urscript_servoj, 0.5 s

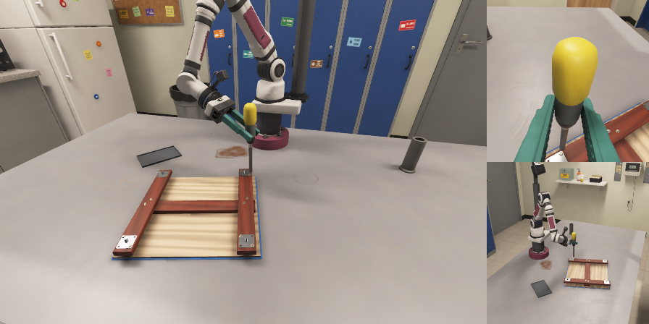R joints 37 30 124 34 86 0, 316 11 175, 23 84 -49, 97 -26 0, 29. Camera 867 158 434, -81 -26 -52, -29 96 -2
servoj([0.6410, 0.5317, 2.1669, 0.5859, 1.4981, -0.0076])
rq_move(162)

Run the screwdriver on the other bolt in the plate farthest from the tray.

servoj([0.6584, 0.5753, 2.1655, 0.5915, 1.4763, -0.0405])
rq_move(255)
